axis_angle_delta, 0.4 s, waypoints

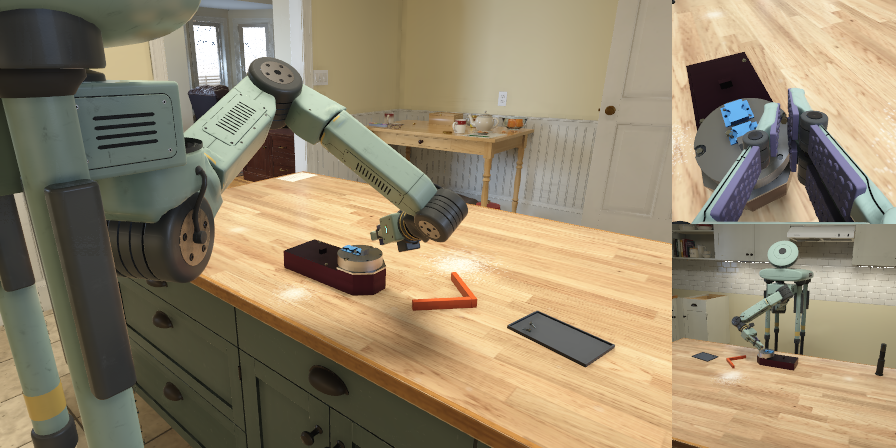R 752 67 878, 38 82 -44, 91 -42 0, 6. Base. Camera -1 -513 1222, 69 65 -32, 68 -73 -1

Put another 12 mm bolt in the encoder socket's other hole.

position: -0.7 1.5 0.9; rotation: -0.91 0.41 0.03 28.6; gripper: 0.0
base: 0.0 0.0 0.0
